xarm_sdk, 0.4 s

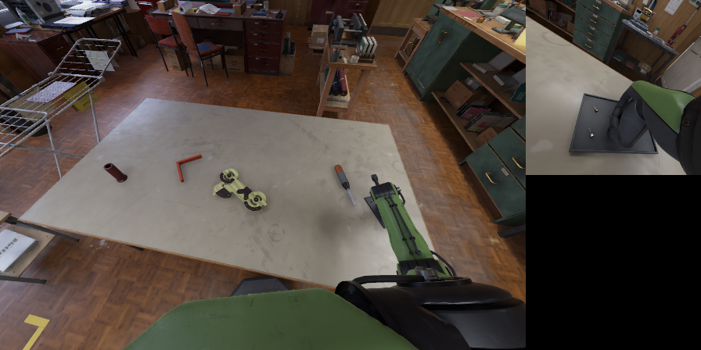R 416 -567 757, 14 -3 -99, -19 -98 0, 0, tips 18 41 105, 19 54 107, 7 44 63, -10 43 56. Base. Head -5 54. Camera 122 -6 1481, 59 -5 -81, -9 -100 0
arm.set_servo_cartesian([415.8, -566.6, 757.1, 179.7, -8.0, -11.0])
arm.set_gripper_position(0)
arm.move_thumb(18.1, 40.7, 104.8)
arm.move_index(19.0, 54.1, 106.6)
arm.move_middle(6.6, 44.4, 63.2)
arm.move_ring(-10.3, 42.9, 56.0)
base.move(0.0, 0.0, 0.0)
head.move(-4.9, 53.9)

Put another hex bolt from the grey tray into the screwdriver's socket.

arm.set_servo_cartesian([415.6, -566.7, 760.9, 179.8, -7.9, -11.0])
arm.move_thumb(18.9, 44.6, 103.4)
arm.move_index(19.3, 50.1, 105.5)
arm.move_middle(6.6, 44.2, 63.1)
arm.move_ring(-10.2, 43.2, 55.6)
